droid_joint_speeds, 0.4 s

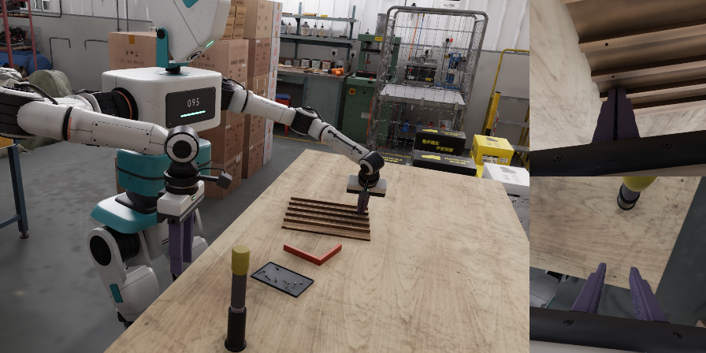R joints 119 64 -122 110 -80 81 22, 420 -331 177, 0 0 -100, 34 -94 0, 38. L joints 69 44 -82 58 57 -95 -51, 505 516 33, -20 47 -86, -92 -39 0, 2. Torso joints 352. Base. Camera 982 -924 678, -50 80 -35, 83 55 7

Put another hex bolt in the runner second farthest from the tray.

[0.00, 0.00, 0.00, 0.00, 0.00, 0.00, 0.00, 0.70, 0.00, 0.00, 0.00, 0.00, 0.00, 0.00, 0.00, 0.90, 0.000, 0.000, 0.000, 0.000]
